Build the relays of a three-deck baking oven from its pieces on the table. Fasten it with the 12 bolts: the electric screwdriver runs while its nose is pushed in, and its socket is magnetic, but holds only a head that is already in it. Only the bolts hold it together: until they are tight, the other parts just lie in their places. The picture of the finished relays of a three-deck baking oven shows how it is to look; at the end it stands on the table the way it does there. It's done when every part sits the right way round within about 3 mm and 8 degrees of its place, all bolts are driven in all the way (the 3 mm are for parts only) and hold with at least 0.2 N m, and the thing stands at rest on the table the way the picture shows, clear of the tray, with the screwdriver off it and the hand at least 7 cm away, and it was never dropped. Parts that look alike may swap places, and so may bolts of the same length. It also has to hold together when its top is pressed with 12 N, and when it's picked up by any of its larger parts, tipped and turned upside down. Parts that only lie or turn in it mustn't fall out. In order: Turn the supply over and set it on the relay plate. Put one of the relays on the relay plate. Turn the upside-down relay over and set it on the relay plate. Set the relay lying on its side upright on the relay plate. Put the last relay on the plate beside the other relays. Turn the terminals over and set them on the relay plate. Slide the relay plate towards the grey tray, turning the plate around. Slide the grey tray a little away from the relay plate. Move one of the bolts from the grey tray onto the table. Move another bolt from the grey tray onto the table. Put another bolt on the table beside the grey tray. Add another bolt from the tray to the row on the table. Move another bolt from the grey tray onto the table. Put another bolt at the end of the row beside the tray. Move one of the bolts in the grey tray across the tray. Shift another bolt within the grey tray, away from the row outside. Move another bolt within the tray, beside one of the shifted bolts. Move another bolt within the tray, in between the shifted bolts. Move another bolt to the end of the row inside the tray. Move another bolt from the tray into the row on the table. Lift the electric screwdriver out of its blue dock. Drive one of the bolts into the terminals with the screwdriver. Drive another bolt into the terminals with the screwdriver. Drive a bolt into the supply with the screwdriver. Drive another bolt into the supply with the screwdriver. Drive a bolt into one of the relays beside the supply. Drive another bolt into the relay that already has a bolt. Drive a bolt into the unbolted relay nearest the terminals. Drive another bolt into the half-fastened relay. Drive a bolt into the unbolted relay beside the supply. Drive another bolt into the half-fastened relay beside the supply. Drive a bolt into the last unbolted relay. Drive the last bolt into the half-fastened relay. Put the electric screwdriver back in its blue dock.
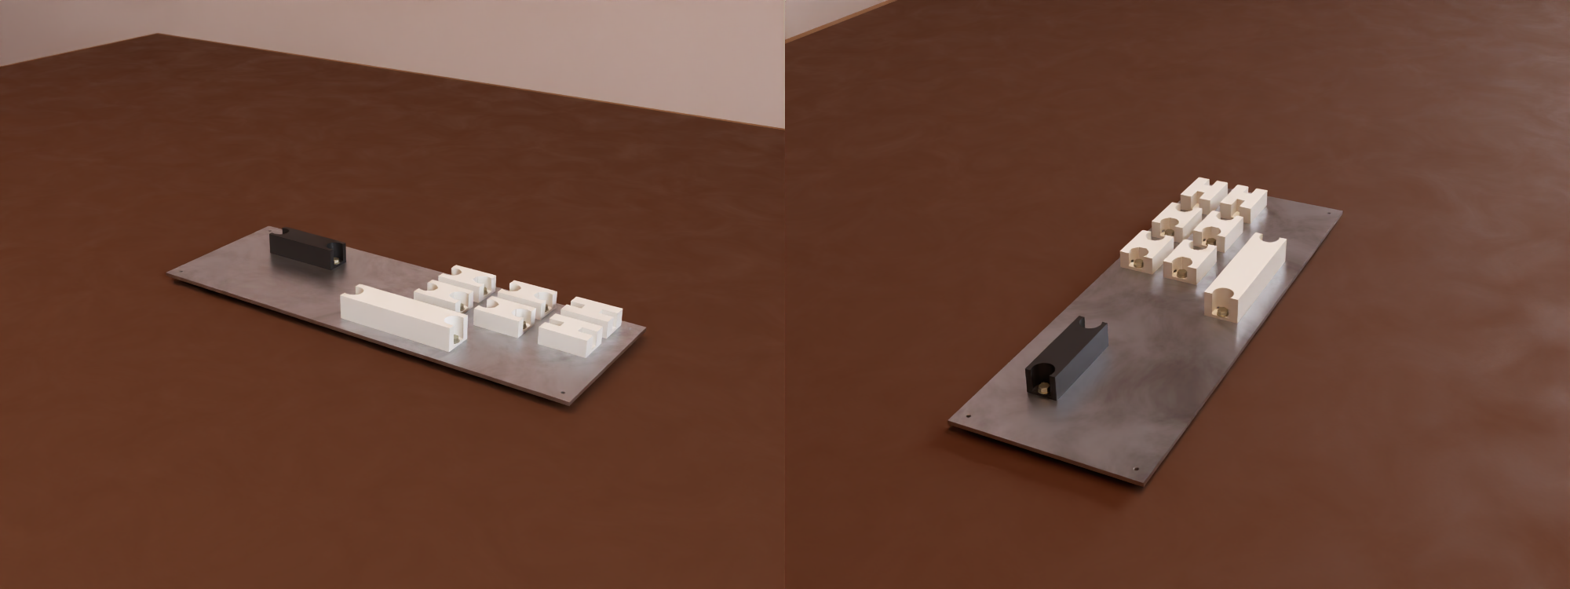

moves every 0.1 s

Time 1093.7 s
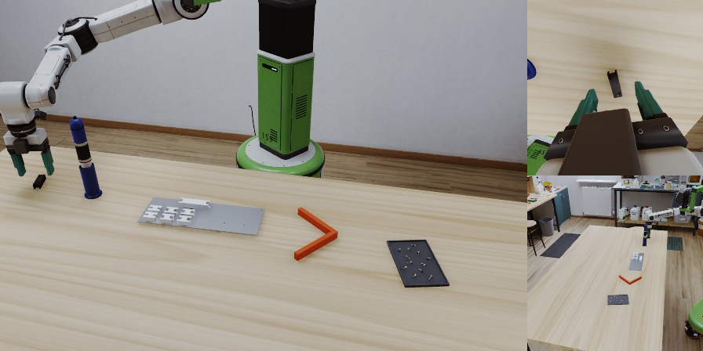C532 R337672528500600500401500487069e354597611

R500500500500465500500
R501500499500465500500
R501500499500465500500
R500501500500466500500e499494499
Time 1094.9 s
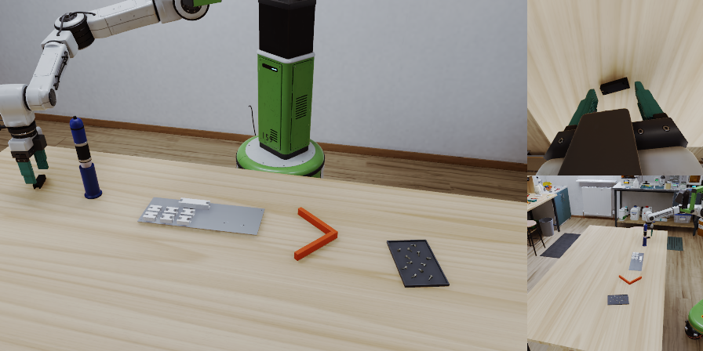C532 R337674528500600500501500400069e353593609

R500505501500490500500
R500504501
hold
hold
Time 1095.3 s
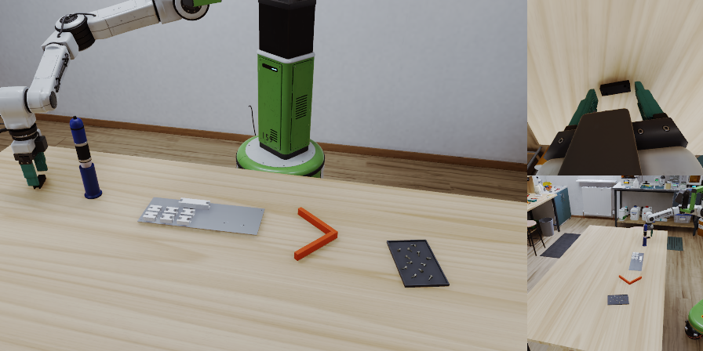C532 R337676528500600500510500401069e354593609

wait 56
R500499500
R500497500
R500494500500502500500
R500493500500506500500e499493501
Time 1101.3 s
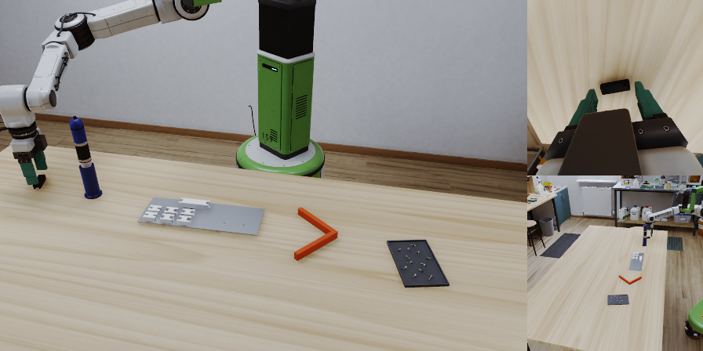C532 R337674528500600500508500400069e353593610

R500493500500512500500
R500493500500519500500
R500495500500526500500
R500496500500531500500
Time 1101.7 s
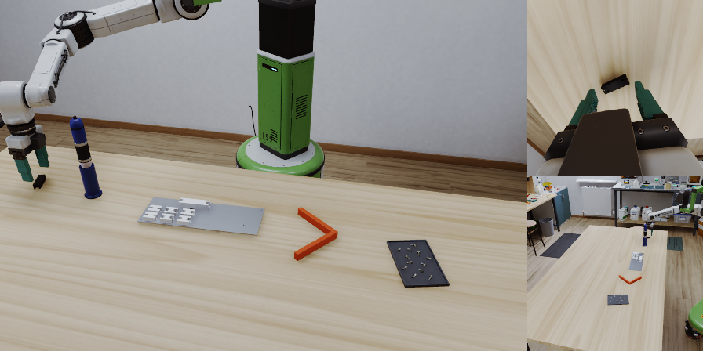C532 R337672528500600500477500403069e353592610

R501498500500533500500e500502501
R500500501500534500500
R500500500500535500500
R500500500500535500500e501503501
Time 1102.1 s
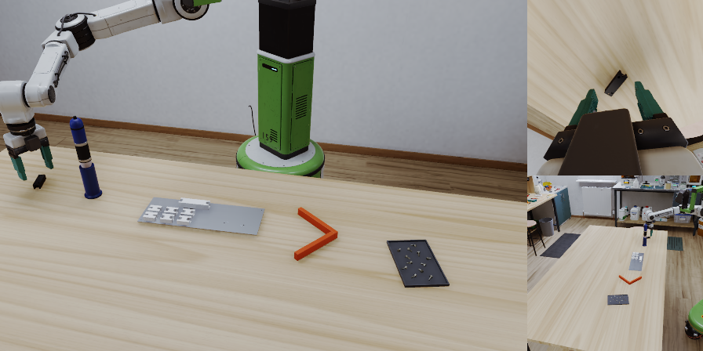C532 R337672528500600500433500426069e353594611

R500500500500535500500
R500500500500535500500
R500501500500535500500e501505501
R500501500500534500500
